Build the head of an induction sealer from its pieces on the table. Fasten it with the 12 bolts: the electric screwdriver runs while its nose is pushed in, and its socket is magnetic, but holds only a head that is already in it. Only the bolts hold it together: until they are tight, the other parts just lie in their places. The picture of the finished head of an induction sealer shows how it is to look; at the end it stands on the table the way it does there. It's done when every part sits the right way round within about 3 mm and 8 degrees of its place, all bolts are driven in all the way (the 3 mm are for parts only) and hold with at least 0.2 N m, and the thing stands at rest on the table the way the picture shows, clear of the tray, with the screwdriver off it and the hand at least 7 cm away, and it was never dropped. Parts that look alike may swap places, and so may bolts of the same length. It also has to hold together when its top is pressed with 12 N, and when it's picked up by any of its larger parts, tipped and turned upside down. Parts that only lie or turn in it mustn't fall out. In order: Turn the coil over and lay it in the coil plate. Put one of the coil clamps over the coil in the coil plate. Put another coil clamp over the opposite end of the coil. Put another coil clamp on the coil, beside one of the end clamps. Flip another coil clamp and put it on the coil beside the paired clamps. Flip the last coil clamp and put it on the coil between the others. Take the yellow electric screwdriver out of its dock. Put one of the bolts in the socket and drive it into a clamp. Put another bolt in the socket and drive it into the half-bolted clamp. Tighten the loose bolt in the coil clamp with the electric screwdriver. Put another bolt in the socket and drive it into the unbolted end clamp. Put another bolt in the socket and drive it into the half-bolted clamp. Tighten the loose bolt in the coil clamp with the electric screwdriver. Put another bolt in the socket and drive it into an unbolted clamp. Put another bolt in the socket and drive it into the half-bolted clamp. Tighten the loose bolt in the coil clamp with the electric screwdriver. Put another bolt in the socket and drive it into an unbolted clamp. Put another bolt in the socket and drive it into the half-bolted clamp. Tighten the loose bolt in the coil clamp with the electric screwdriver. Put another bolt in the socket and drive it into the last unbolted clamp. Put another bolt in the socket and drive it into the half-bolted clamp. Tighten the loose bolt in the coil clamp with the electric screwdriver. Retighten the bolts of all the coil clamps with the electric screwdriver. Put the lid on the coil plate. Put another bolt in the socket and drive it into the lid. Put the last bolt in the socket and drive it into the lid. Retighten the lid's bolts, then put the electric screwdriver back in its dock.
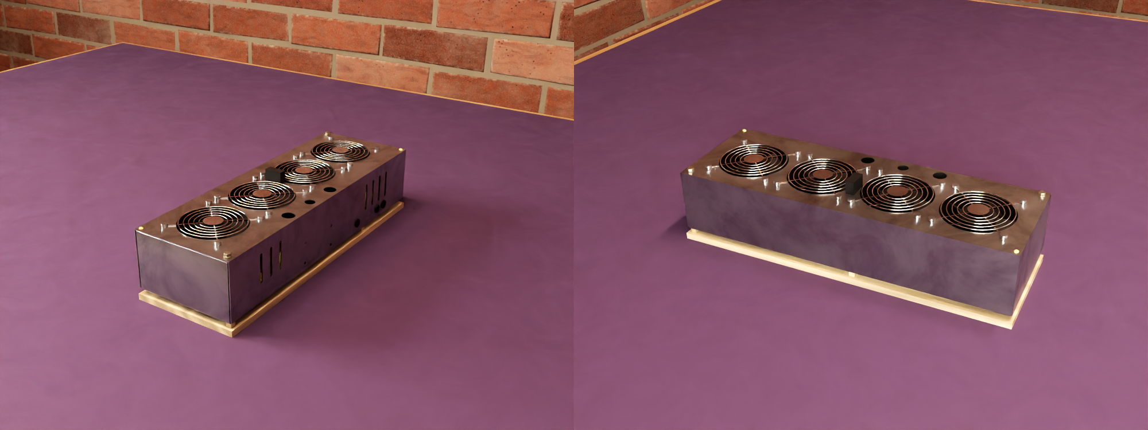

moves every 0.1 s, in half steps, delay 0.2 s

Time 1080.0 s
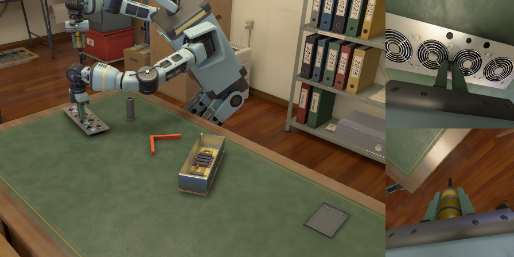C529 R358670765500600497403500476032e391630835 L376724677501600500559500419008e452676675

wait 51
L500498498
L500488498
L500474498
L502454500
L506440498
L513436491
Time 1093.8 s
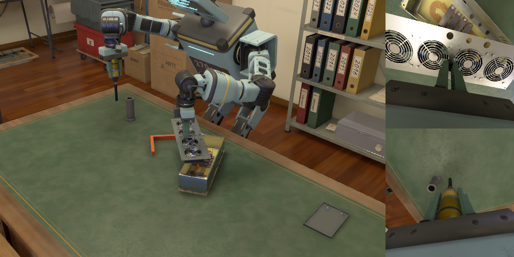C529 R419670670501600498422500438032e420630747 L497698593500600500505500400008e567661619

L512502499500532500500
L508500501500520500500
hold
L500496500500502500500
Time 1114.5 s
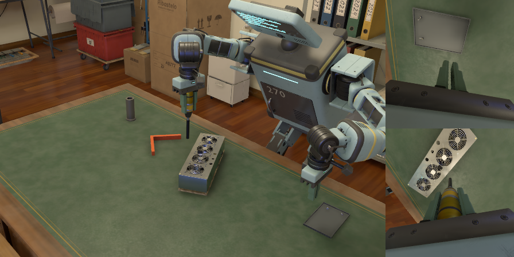C529 R498670590501600498422500438032e499630667 L600710518506599509420510441007e669666541

L553540546522586506500
L547536542522578506500
L539530537520568506500
L528522526514548505500
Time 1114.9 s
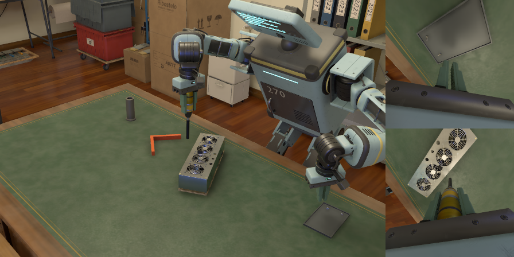C529 R498670590501600498422500438032e499630667 L611718527511598517401512495007e677667543

L519512516510530505500
L510504507506514502500
L502502504
hold
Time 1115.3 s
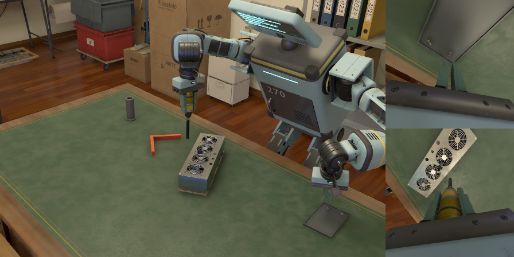C529 R498670590501600498422500438032e499630667 L618723533515596523406507534007e682667545

L500500500
hold
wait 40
L500502500500504500500
L502510496500516500500
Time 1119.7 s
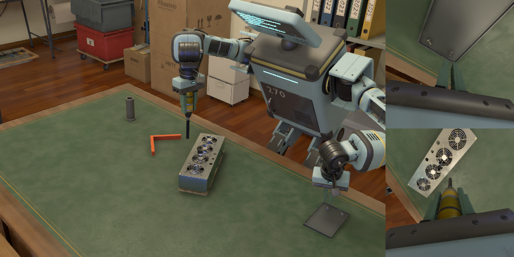C529 R498670590501600498422500438032e499630667 L618723533515596523406507535007e682667545

L506518494500526500500
L504522494500526500500
L502520496498520500500
L502516498
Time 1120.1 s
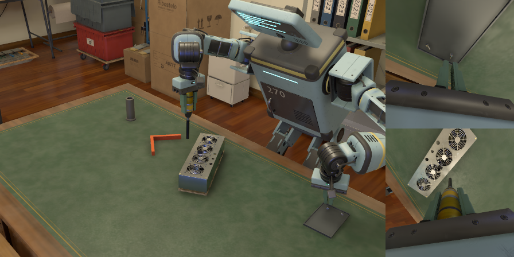C529 R498670590501600498422500438032e499630667 L618727532519596521413507549007e681669545

L502512500500502500500
hold
L500502500
L500500500500500500503
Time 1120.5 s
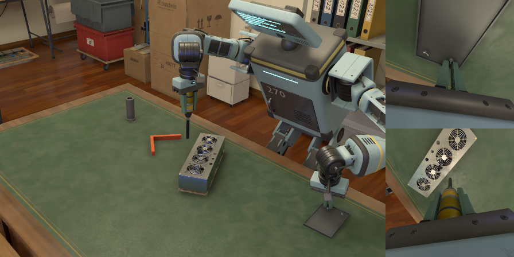C529 R498670590501600498422500438032e499630667 L619729532520596519415507552007e681669545

L500500500500500500503
L500500500500500500497
hold
hold
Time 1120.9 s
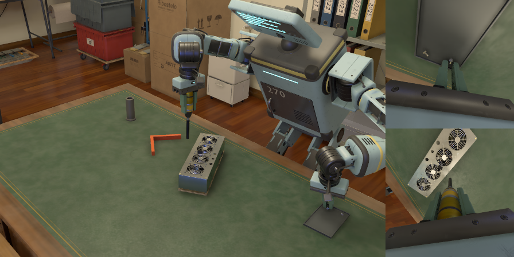C529 R498670590501600498422500438032e499630667 L619729532520596519415507552008e681669545

L500500498
L498500496
L496500496
L494500496
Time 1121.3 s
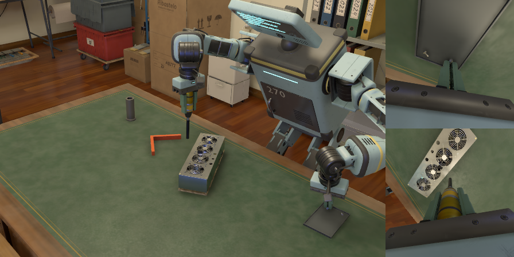C529 R498670590501600498422500438032e499630667 L618729531520596519415507552004e680669545

L496500496493500508500
L498502498482500519500
L502504500474500524500
L502504502474500526500
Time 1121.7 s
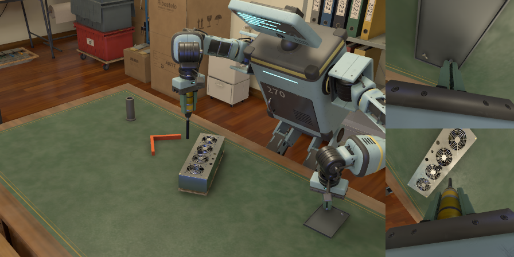C529 R498670590502600498422500438032e499630667 L617729530516597516415505552004e681669545

L500502500480500521500
L496500496
L496502496
hold
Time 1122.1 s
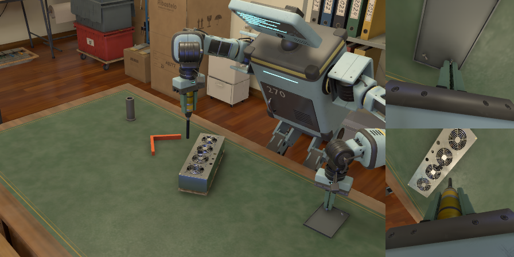C529 R498670591501600498422500438032e499630667 L617730530500600500414500552004e692666549

L500502500500500500495
hold
hold
hold
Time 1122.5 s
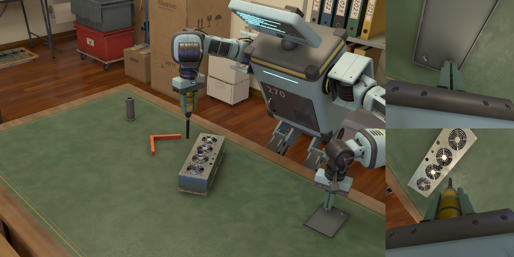C529 R498670590501600498422500438032e499630667 L617730530500600500414500552002e691666549

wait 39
R502498500 L500498500
R512498501 L500482500
R526496500 L498468500500496500500
R546492502 L492468505504484504500
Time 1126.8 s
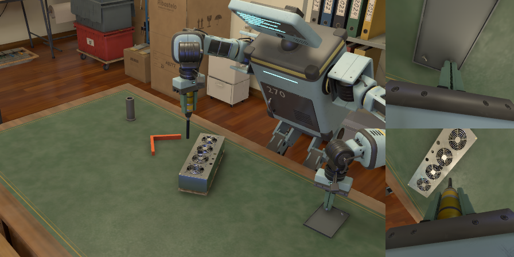C529 R499670590501600498422500438032e499630667 L617729530500600500414500552002e691665549

R566490501 L485476515508470507500
R586488503 L474484524511452511500e498492498
R596488503 L465490531515438513500
R600486504 L459490535519426514500
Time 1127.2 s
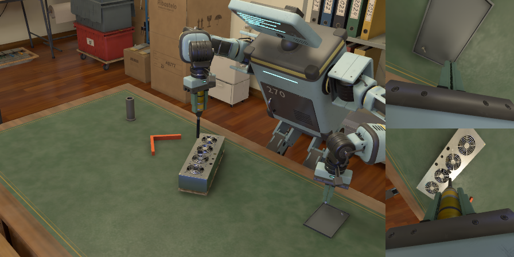C529 R512668590501600498422499438032e501628667 L614723533494600504405493531002e691664549

R598486502500500498500 L455490537523422512500
R596486499 L455490537527422510500
R590486501 L457490539531422508500
R578488502 L457488537534422507500
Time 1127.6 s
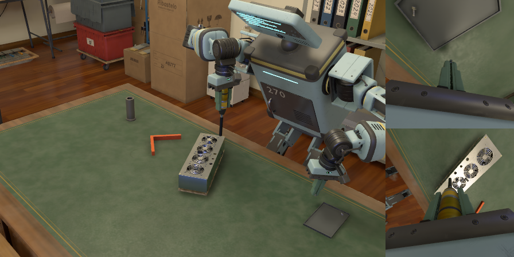C529 R534666590502600498422500438032e506624663 L605721541481597514405485474002e690665549

R560494501e523484486 L457488537536424505500
R538508501 L457490537538424503500
R522520502 L459490535542426501500
L457490537544428499500
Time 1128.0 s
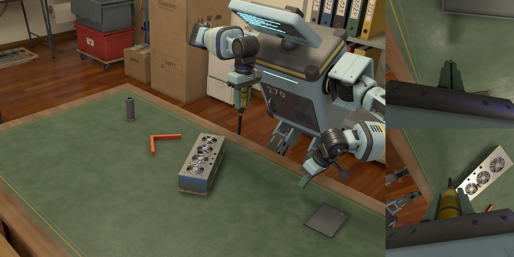C529 R547665590502600498422500438032e510622659 L595719549467591524436497423002e689666548

L455488537546430498500e492502495
L455486539550432496500
R500498502 L457484537553434494500
L457486537555436492500
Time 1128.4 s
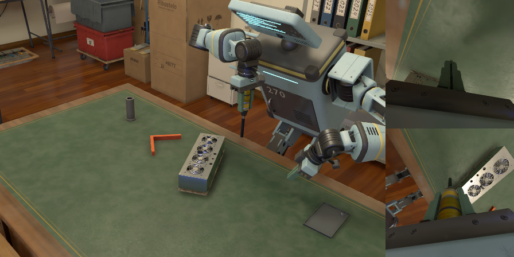C529 R548667590502600498422500438032e510623658 L586716558454582533483529406002e688667548

L457486537557438490500
L459488537559442489500
L459488535561444487500
L459486535563446485500
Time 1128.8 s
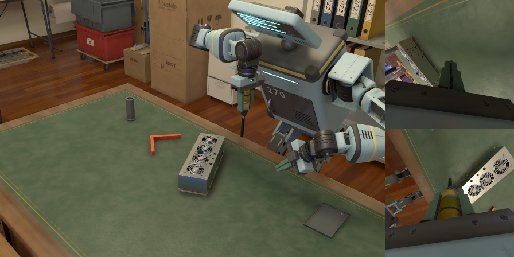C529 R548667591502600498422500438032e510623659 L577713566442570542527564429002e685670547

L459486537565448485500
L459486535568452483500e484510497
L459484535570456483500
L459484535570458481500
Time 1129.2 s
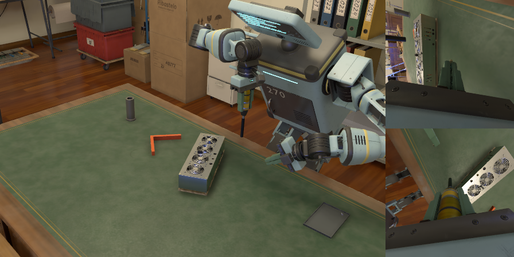C529 R548667591502600498422500438032e510623659 L569710573434558547553581474002e683672546

L459486537572460480500
L459484535574464478500
L459484535576468478500e472518494
L461484535576472478500
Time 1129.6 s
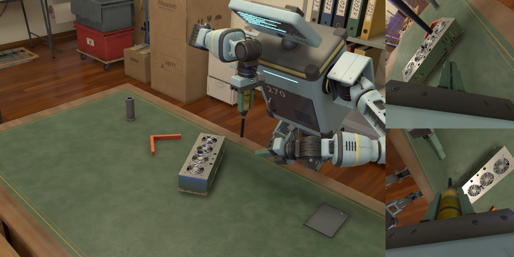C529 R548667591502600498422500438032e510622659 L559706581426540553564565541002e676677545

L461482533574476478500
L466484529566480479500
L470486524555486484500
L481490517539492489500
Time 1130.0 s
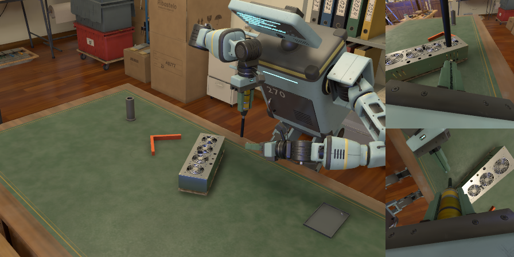C529 R548667591502600498422500438032e510623659 L551703588421525557562525574002e671680545

L489496509523496494500
L496498506508498497500
hold
L500500500500500500500
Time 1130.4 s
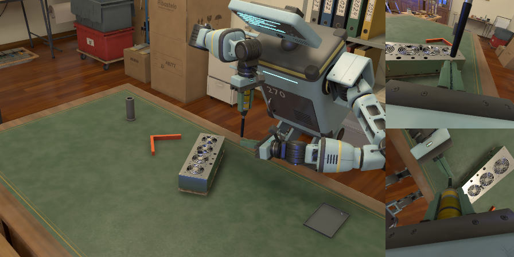C529 R548667591502600498422500438032e510623659 L547702591420517557558500581002e667684545

hold
hold
hold
hold
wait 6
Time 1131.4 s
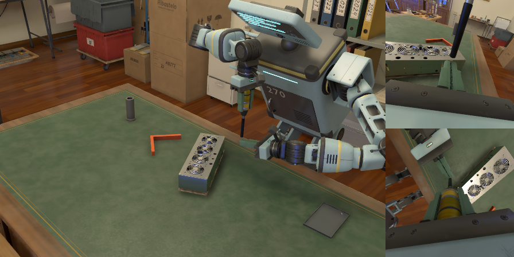C529 R548667591502600498422500438032e510623659 L547702591420517557558500581002e667684545

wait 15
R500500500
R500504498
R500508498
R500508500
R502506500
R502504498
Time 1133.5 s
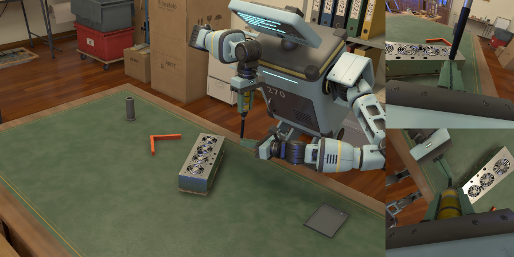C529 R548669590502600498422500438032e510623658 L547702591420517557558500581002e667684545

R504502498
R502502500
R502500504
R498500504
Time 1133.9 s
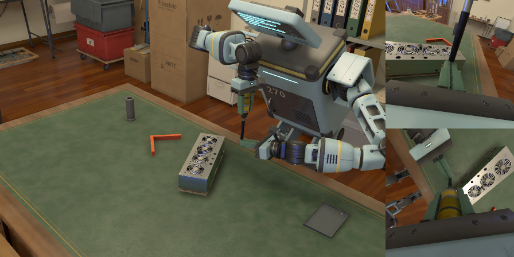C529 R549670590501600498422500438032e510624658 L548702591420517557558500581002e667684545

R496500502
R498500498
R500500496
R504500496
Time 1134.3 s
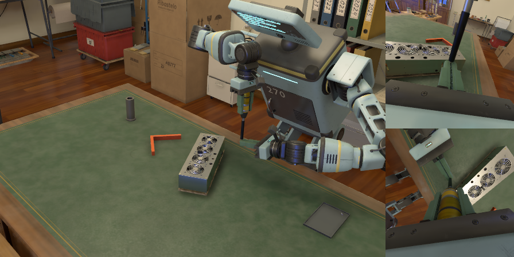C529 R548669590502600497422500438032e509624659 L547702591420518557558500581002e667684545

hold
R500502502
R498506502
R500508502
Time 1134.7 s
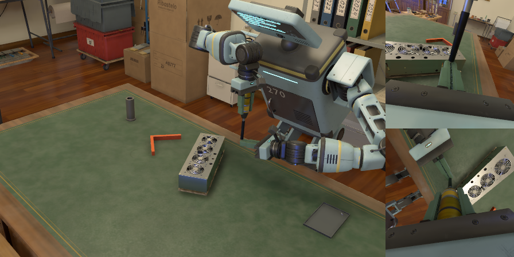C529 R549669590502600498422500438032e510624658 L548702591420517557558500581002e667684545

R502510500
R502510500
R502510498 L500494500
hold
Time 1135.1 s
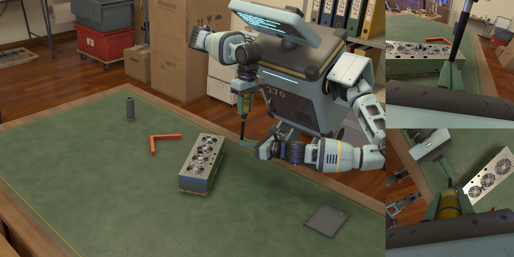C529 R549670590502600498422500438032e510624658 L548702591420518557558500581002e667684545

hold
R502502500
R500498500
R500496500
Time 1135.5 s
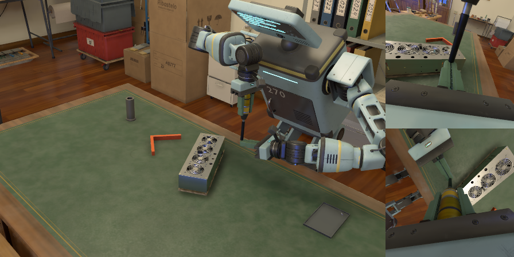C529 R549671590502600498422500438032e510624658 L548702591420518557558500581002e667684545

R500498500
hold
hold
hold
hold
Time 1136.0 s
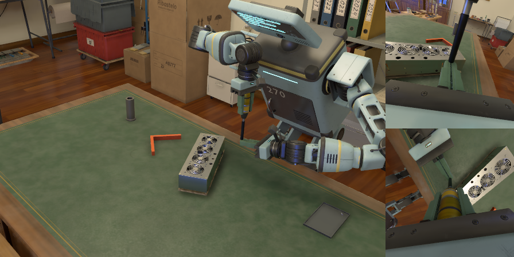C529 R549670590502600498422500438032e510624658 L548702591420518557558500581001e667684545

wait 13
L500500500500500500514
L500500500500500500511
hold
R500498500
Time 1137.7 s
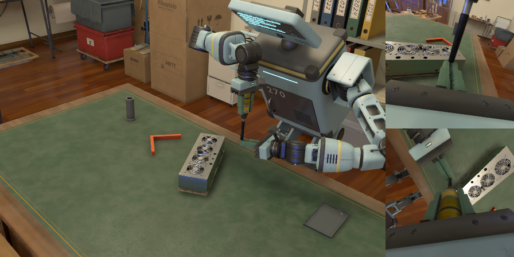C529 R549670590502600498422500438032e510624658 L547702591420518557558500581012e667684545

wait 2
R500494500
R500490500
R500484500
R500478502
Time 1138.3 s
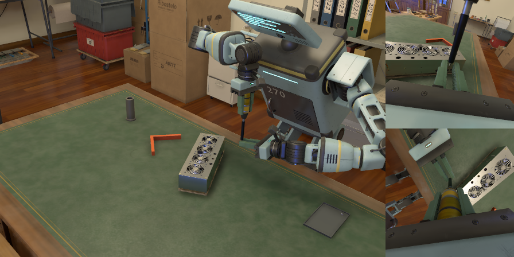C529 R549669590502600498422500438032e510624658 L547702591420517557558500581012e667684545

R500480502
hold
R500496500
hold
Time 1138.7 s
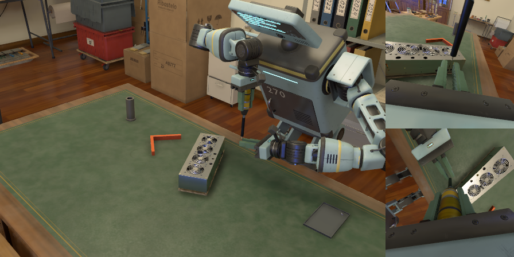C529 R549666590502600498422500438032e510623658 L548702591420517557558500581012e667684545

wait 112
L500500500500500500497
R496500506 L504500498494500502506
R487500513 L508498495486502505500
R472502526 L519496485471506508500
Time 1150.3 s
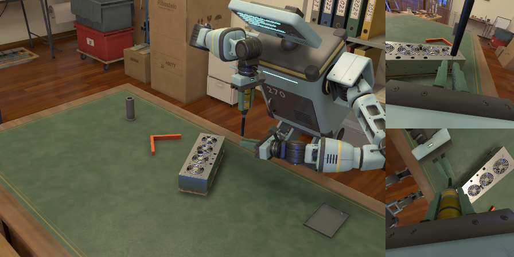C529 R548666591502600498422500438032e510623659 L548702591420518557558502581008e668684545

R457506541 L528496476455510513500
R442510554 L539496467441516515500e532460497
R431512563e444506570 L545494463430522519500
R426514568 L549494462426526520500
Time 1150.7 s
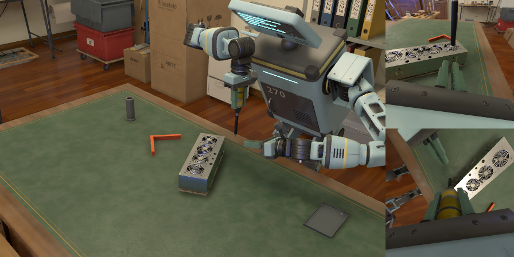C529 R540668599502600497422500438032e502624667 L554701586422528556562532571008e673678544

R426514570 L551494460426530518500
R428516569 L553496458429534516500
R431512567 L554492456429538516500
R439510559 L554492456430542517500
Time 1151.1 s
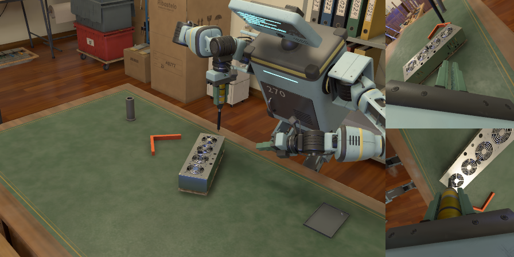C529 R526671612502600497422500438032e493626681 L563700578427544552565567535008e679672545

R450510548e479510561 L553492458433544515500
R467514534 L553492458435546513500
R482518519 L551492458435550511500
R493516508 L552496456439554509500
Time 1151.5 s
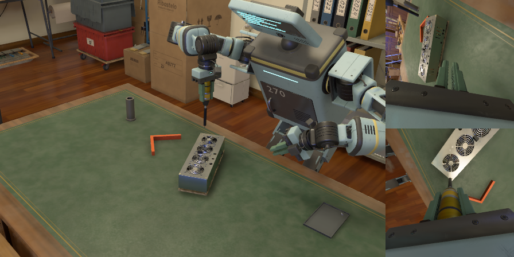C529 R513674625502600497422500438032e486631698 L576698568437563545555577468008e688665548

L554500454441556509500
R500498500 L554510456443558508500
L551518458445560506500
R500498500 L551528458448564504500
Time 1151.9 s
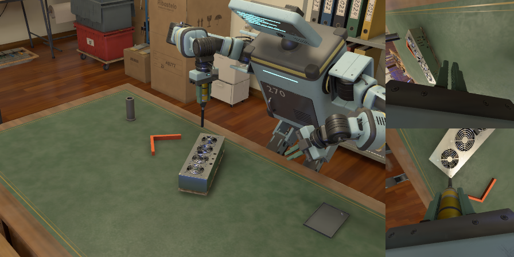C529 R512676626502600498422500438032e485632699 L588698558448577537525555420008e692662549

L554536456450566502500
L556540456452568500500
L556538454454568498500
L556536456458570495500
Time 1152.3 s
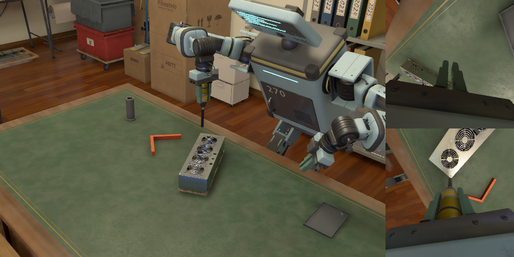C529 R512676626502600498422500438032e485632699 L599706548462588527480521404008e695661551

L553534460462572493500
L553536460465574491500
L554536456467576489500
L554534456471576488500
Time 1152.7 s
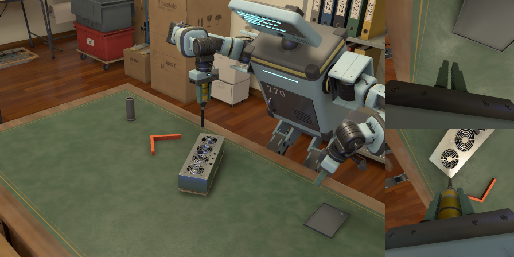C529 R512676626502600498422500438032e485632699 L611713538477596517433497426008e697660552

L555534458473576486500
L551530462479572486500
L545528465483564487500
L534522473489546489500
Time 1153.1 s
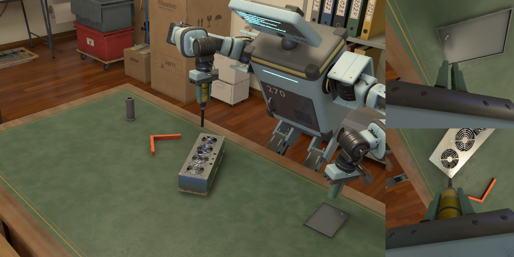C529 R512676626502600498422500438032e485632699 L622721529493600506403494475008e698661553

L521512484493528491500
L511506493496514496500
L502502498498506498500
hold
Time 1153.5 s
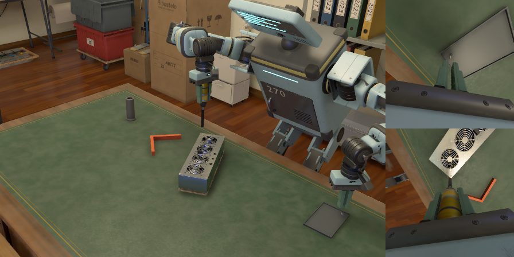C529 R512676626502600498422500438032e485632699 L627724525499600501400499499008e699661553

hold
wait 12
R500502500
R498510500
R496516500
